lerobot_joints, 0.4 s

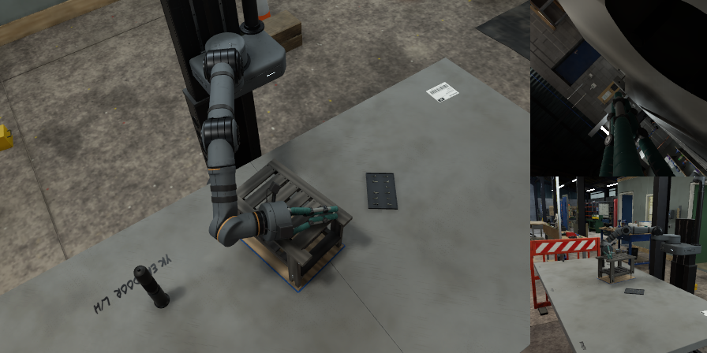R joints 28 2 81 51 34 110 -79, 697 -42 228, 26 93 -26, -6 -25 -97, 9. Torso joints 802. Base. Camera 1176 -459 1242, -54 26 -80, 53 84 -8
{"j1.pos": 28.2, "j2.pos": 1.8, "j3.pos": 80.8, "j4.pos": 50.5, "j5.pos": 33.6, "j6.pos": 110.3, "j7.pos": -79.2, "grip.pos": 7, "t1.pos": 801.6, "forward.pos": 0.0, "left.pos": 0.0, "turn_left.pos": 0.0}

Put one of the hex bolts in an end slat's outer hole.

{"j1.pos": 28.2, "j2.pos": 1.8, "j3.pos": 81.4, "j4.pos": 50.0, "j5.pos": 33.6, "j6.pos": 110.1, "j7.pos": -79.2, "grip.pos": 6, "t1.pos": 801.6, "forward.pos": 0.0, "left.pos": 0.0, "turn_left.pos": 0.0}
